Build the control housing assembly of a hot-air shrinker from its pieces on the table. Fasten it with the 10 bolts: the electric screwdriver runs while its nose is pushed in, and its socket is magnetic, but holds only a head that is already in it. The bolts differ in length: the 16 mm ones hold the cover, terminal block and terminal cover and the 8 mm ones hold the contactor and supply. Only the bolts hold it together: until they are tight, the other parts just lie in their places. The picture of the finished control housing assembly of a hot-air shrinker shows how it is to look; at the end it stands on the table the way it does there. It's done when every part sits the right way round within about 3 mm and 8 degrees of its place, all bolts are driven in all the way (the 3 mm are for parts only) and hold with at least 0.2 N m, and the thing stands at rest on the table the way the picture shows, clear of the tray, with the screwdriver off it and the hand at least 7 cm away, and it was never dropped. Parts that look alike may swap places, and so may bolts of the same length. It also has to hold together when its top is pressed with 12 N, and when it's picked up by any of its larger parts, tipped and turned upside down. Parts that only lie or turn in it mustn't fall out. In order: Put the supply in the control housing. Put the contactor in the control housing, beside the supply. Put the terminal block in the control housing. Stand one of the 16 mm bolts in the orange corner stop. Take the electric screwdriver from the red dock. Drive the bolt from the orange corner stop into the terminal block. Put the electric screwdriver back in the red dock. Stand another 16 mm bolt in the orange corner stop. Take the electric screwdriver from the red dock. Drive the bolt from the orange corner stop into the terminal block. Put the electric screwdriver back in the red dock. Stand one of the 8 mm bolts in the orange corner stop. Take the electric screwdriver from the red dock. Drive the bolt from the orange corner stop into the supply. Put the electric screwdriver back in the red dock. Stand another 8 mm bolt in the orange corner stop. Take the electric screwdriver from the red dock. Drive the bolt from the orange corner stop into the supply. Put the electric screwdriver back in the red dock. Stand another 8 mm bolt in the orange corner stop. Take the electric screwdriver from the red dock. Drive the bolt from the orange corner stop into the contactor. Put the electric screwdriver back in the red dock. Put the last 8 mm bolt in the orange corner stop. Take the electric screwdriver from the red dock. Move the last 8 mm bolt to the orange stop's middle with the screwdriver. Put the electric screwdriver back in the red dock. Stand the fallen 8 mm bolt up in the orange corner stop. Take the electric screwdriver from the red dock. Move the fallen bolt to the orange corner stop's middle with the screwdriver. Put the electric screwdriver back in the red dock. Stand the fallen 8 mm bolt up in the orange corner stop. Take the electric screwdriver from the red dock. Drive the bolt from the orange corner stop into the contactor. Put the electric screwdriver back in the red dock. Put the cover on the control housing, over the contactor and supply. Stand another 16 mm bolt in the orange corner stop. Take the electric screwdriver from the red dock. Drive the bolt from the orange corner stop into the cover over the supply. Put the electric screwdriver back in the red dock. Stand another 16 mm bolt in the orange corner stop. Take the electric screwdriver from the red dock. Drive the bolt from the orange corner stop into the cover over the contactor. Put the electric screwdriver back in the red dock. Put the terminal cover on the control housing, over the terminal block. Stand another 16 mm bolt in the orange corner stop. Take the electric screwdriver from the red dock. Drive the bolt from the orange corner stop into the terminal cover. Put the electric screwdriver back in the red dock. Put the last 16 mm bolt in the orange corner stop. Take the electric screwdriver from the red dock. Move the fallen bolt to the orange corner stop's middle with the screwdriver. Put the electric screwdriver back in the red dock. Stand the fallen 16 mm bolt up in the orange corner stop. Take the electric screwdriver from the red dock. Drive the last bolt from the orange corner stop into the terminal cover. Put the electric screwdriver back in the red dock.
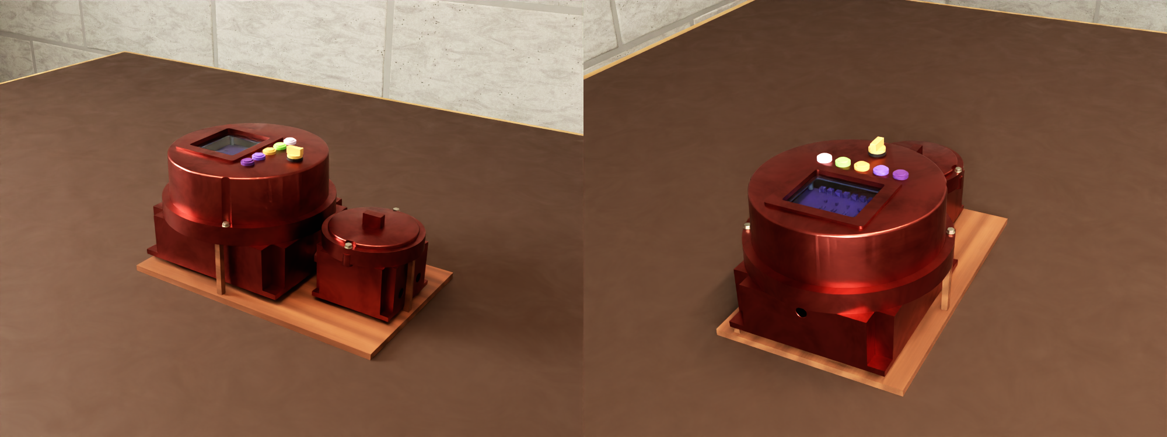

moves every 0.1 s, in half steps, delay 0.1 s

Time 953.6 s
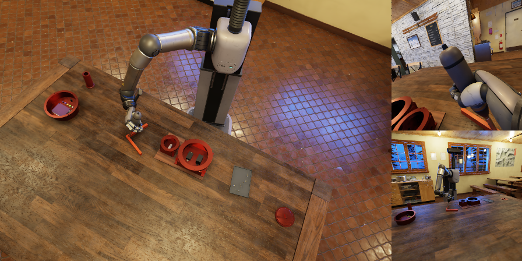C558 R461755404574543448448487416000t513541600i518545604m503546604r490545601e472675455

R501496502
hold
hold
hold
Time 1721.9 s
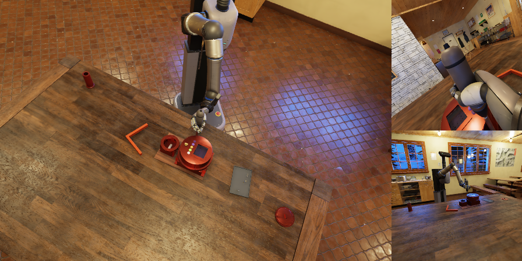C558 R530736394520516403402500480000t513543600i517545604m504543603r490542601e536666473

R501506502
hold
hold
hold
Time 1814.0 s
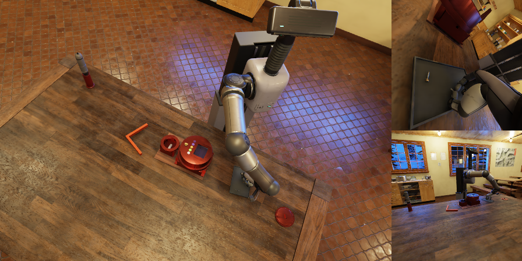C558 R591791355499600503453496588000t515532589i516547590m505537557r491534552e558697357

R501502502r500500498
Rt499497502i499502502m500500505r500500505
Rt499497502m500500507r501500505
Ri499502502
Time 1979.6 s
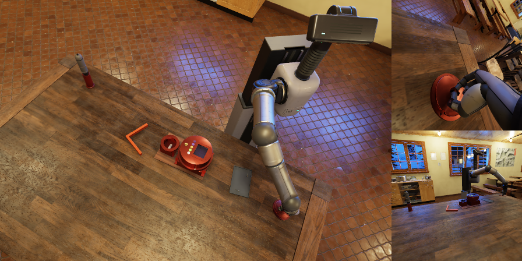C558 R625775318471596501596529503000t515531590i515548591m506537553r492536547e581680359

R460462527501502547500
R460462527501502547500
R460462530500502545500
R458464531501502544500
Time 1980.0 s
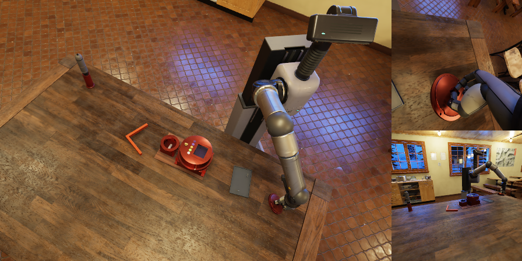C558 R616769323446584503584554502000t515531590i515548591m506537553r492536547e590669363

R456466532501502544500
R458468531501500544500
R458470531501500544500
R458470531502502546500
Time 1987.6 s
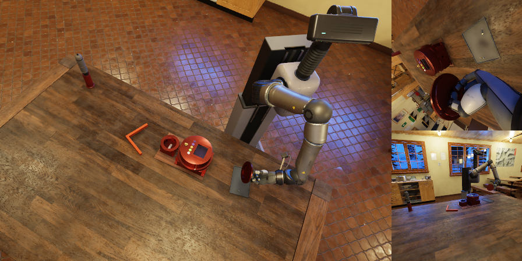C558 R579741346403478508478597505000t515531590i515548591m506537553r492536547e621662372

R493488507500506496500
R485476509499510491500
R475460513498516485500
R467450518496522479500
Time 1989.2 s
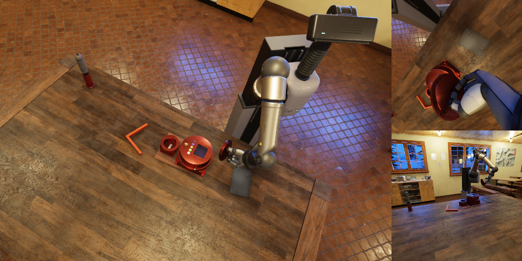C558 R552721362427533560528594482000t515531590i515548591m506537553r492536547e580640395

R450496526480532479500e483492534
R450498526478532480500e503490524
R450502526477530481500e513490518
R450504526478530483500e514492510
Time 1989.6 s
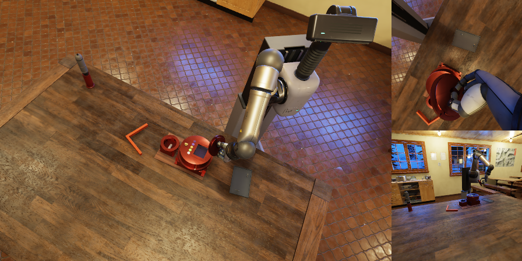C558 R543722367446550568535587464000t515531590i515548591m506537553r492536547e576638402

R450504529476530484500e507496507
R450506529474532485500e501496506
R450506529473532486500e496498505
R450506529474532488500e492502505
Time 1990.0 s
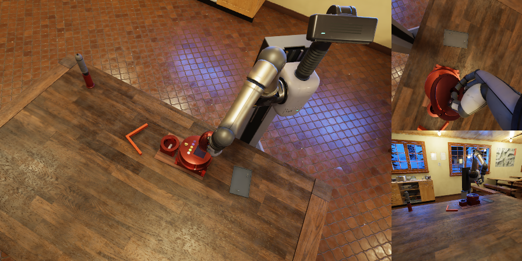C558 R535724372465565568534576445000t515531590i515548591m506537553r492536547e577637404

R450508529474532488500e486504504
R451510531473532491500e482504504
R450512529471530492500e479506504
R450514529472530494500t501506497e476508503
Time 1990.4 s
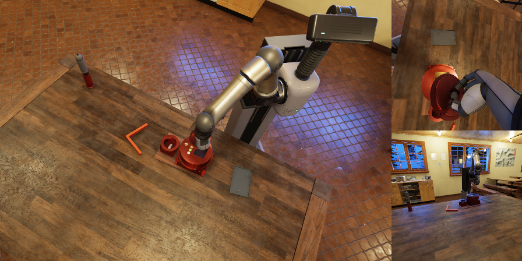C558 R526726378483578561526563427000t515531590i515547591m506537553r492536547e575638405

R450518529472530494500e472510501
R451522531472532496500e471510502
R453526531470532497500e468512501
R453530531471532499500e466514502
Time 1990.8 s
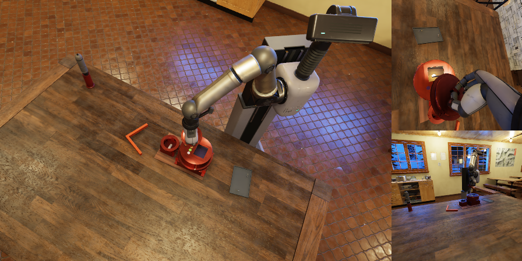C558 R517730383496588548512548413000t515531590i515547591m506537553r492536547e571639405

R453534531471532499500e461518501
R451540531471532502500e456522501
R452546532472532504500e452526502
R453554531471530506500e449532501
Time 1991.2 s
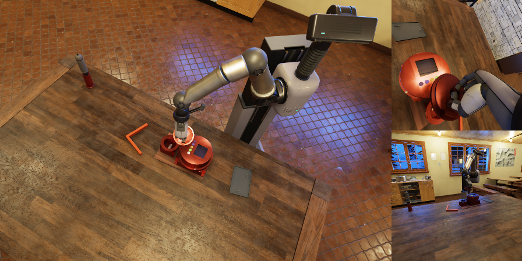C558 R509737388504595531494531405000t515531590i515547591m506537553r492536547e564642406

R455560530471530506500e443538500
R455566530471532506500e438546499
R452574530472532508500e433554499
R456578527475530509500e434562496
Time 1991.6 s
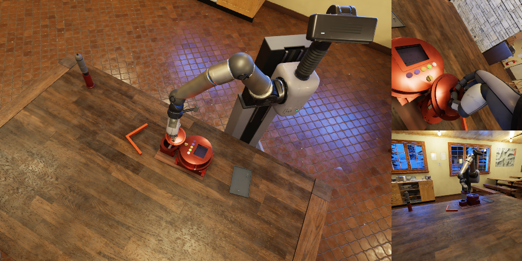C558 R501747392505599514477515404000t515531590i515547591m506537553r492536547e554648406

R464576522480524510500e443564491
R479566515485518507500e454560484
R489552509e467550478
R498536504e480538479
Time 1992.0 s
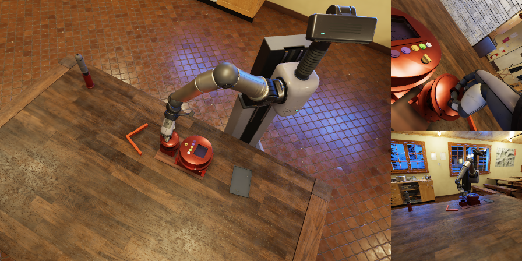C558 R494762397502600500461501408000t515531590i515547591m506537553r492536547e544659405

hold
hold
hold
hold
hold
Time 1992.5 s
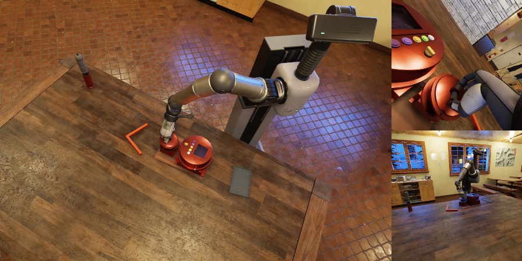C558 R494766397501600499460500408000t515531590i515547591m506537553r492536547e541664402

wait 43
R504502500497502499500
R509510499496504498500e494512494
R512518500495506496500
R509522499496504498500e490522487
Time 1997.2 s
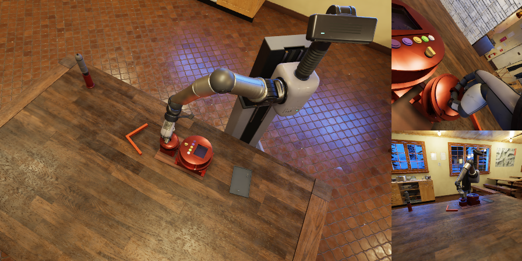C558 R494767397502600498459499409000t515531590i515547591m506537553r492536547e541664402

R507520500
R503512501
hold
hold
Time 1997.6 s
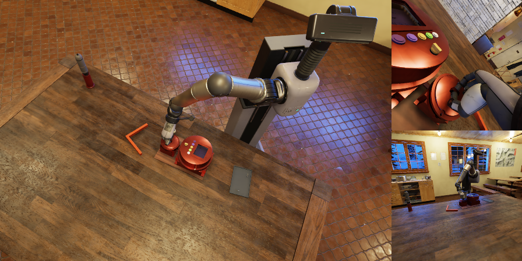C558 R495771397503600496458498409000t515531590i515547591m506537553r492536547e539667401

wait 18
R503498501
R503500501e499508491
R503502501500502500500
R502504499e499514484
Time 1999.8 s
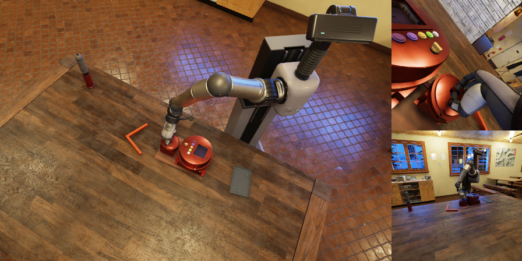C558 R495771397503600496458498409000t515531590i515547591m506537553r492536547e539668401

R502504499
R500504500e499514484
R501502502
R501504502e500514486
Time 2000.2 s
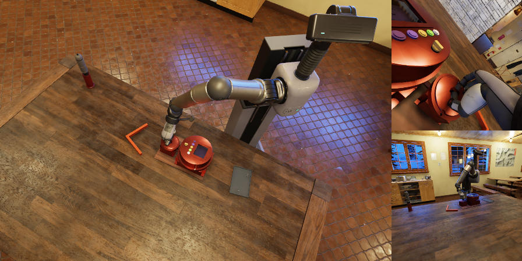C558 R495772397503600496457498410000t515531590i515547591m506537553r492536547e539669398

Rt501507497
R504504502i501494497
R503498501
hold
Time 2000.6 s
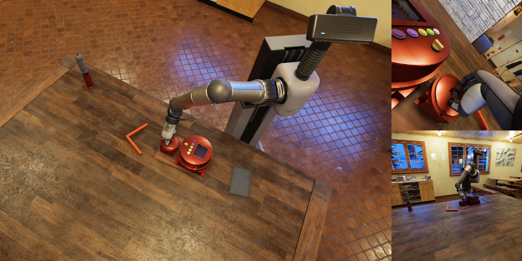C558 R495772397503600496457498410000t515533590i516547591m506538553r492536547e539671396

Ri501495498
Ri501495498
Rt500505498
hold
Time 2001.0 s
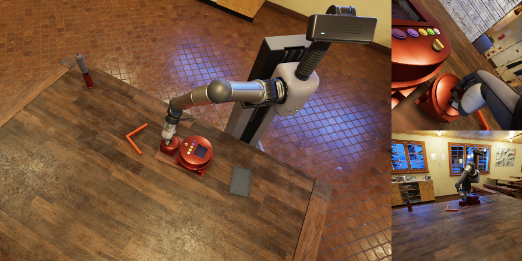C558 R495772397503600496457498410000t515534589i516545590m506537553r492536547e540671396

Ri501494497
hold
hold
Rt501506497
hold
hold
Ri501494497
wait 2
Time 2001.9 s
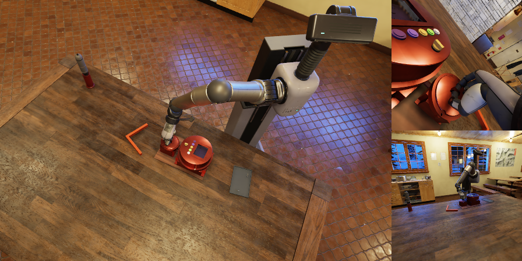C558 R495772397503600496457498410000t515534590i516545591m506537553r492536547e540671396

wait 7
Rt500503499i500497499
Rt500499500i500501500
Rt500498500i500502500
Rt500497500i500503500
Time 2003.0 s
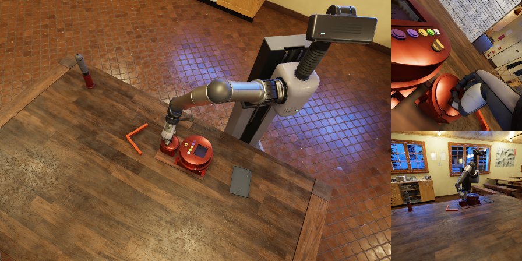C558 R495772397503600496457498410000t515533590i516546591m506537553r492536547e540671396

Rt500496500i500503500
Rt500496500i499503500
Ri499503500m500499502r500499502
Rt500498500m500500505r500499504
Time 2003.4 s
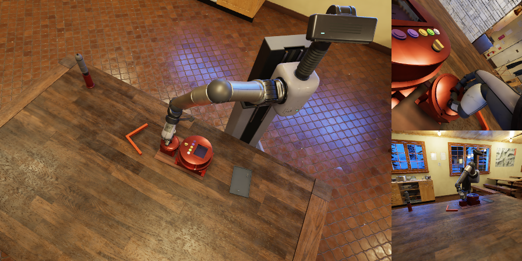C558 R495772397503600496457498410002t515529590i515550591m506537553r492536547e540671396

Rm500500505r500499505
Rm500500505r500499505
Rt499494500i499505500m500500505r500499504
Rr500499503
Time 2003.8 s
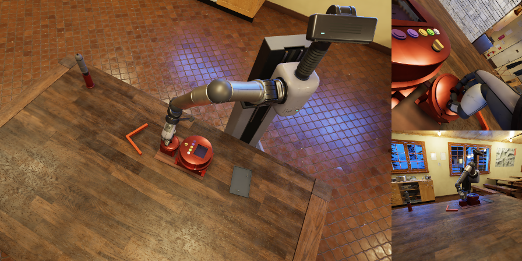C558 R495772397503600496457498410004t515528590i515552591m506537559r492534553e540671396

Rr500500502
Ri500502500m500500501
hold
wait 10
R502488499
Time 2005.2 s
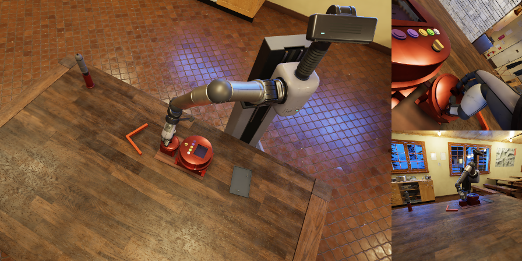C558 R495772397503600496457498410012t514522590i514557591m506537562r492534555e540671396

R502476499
R500462500e518488479
R501454502
R503454501
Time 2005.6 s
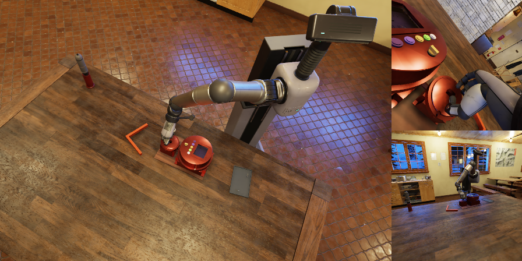C558 R495768397503600496457498410012t514522590i514557591m506537562r492534555e541669395

R503460498
R502474499
hold
hold
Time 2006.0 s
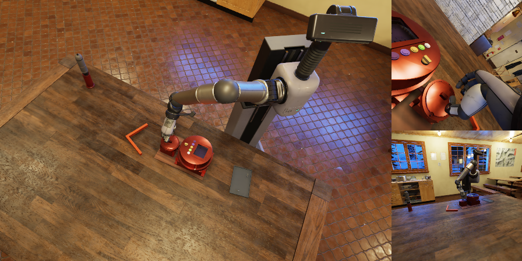C558 R495762397503600496457498410012t514522590i514557591m506537562r492534555e545666392

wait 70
R503496498500498500500
R505490492501494502500
R506480487501486502500
R509470480501476502500
